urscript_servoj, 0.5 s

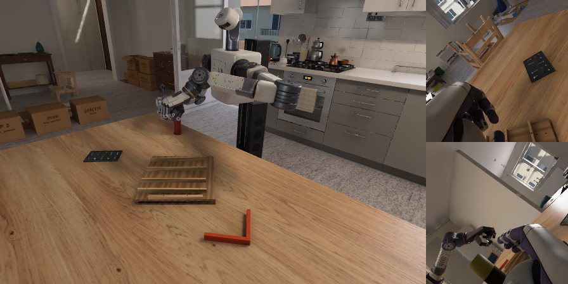R joints -2 39 -15 112 143 -54 -7, 377 -103 173, -45 87 20, 89 41 21, 96, tips 15 -12 123, 21 106 124, 4 106 125, -12 107 122, -27 102 104. L joints 76 82 -70 129 61 -60 45, 499 300 199, 17 -3 -98, -97 17 -17, 3, tips 18 -34 106, 18 -60 108, 6 -44 75, -10 -40 66, -21 -39 59. Torso joints 608. Base. Camera 750 1241 564, -39 -81 -43, -90 43 1
servoj([-0.0342, 0.6845, -0.2644, 1.9571, 2.4920, -0.9484, -0.1242]) # right
rq_move(0) # right
set_thumb([0.015, -0.012, 0.123]) # right
set_index([0.021, 0.106, 0.124]) # right
set_middle([0.004, 0.106, 0.125]) # right
set_ring([-0.012, 0.107, 0.122]) # right
set_little([-0.027, 0.102, 0.104]) # right
servoj([1.3272, 1.4268, -1.2228, 2.2565, 1.0708, -1.0402, 0.7776]) # left
rq_move(247) # left
set_thumb([0.018, -0.034, 0.106]) # left
set_index([0.018, -0.060, 0.108]) # left
set_middle([0.006, -0.044, 0.075]) # left
set_ring([-0.010, -0.040, 0.066]) # left
set_little([-0.021, -0.039, 0.059]) # left
set_torso([0.608])
set_base([0.000, 0.000, 0.0000])

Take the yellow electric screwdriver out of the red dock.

servoj([0.0399, 0.6093, -0.4140, 2.0634, 2.3519, -0.7505, -0.0422]) # right
set_thumb([0.015, -0.013, 0.123]) # right
set_little([-0.028, 0.104, 0.102]) # right
rq_move(246) # left
set_thumb([0.017, -0.034, 0.106]) # left
set_index([0.018, -0.060, 0.107]) # left
